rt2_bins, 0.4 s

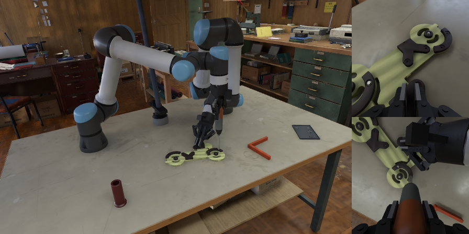R 458 125 968, 1 0 -100, -56 83 0, 35. L 379 62 801, 36 -63 -69, -87 -50 0, 10. Camera 1285 -443 1445, -83 35 -44, 42 90 -7

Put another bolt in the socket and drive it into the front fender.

0 127 129 125 128 128 128 252 128 128 128 128 128 128 225
